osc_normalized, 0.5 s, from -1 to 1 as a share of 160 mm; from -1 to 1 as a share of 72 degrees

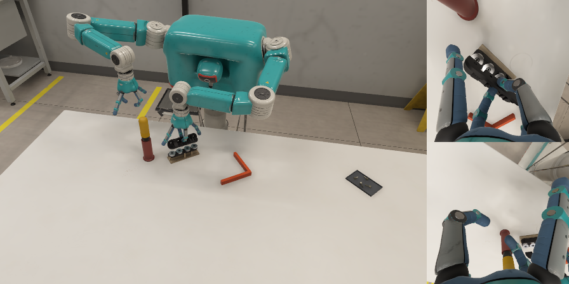R 339 -280 930, 0 0 -100, 21 98 0, 38, tips 0 -26 111, 96 0 109, 0 26 111, -96 0 108. L 398 -31 853, -1 -2 -100, -72 -69 2, 1, tips 0 7 123, 81 0 120, 0 -7 123, -75 0 122. Base. Camera 1302 339 1649, -74 -20 -64, -27 96 2

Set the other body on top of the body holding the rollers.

[0.000, 0.000, 0.000, 0.000, 0.000, 0.000, 0.40, 0.000, 0.000, 0.000, 0.000, 0.000, 0.000, 0.000, 0.000, 0.000, 0.000, 0.000, 0.000, 0.001, -0.011, -0.114, 0.002, 0.002, -0.004, 1.00, 0.000, 0.000, 0.000, 0.000, 0.000, 0.000, 0.000, 0.000, 0.000, 0.000, 0.000, 0.000, 0.000, 0.000, 0.000]
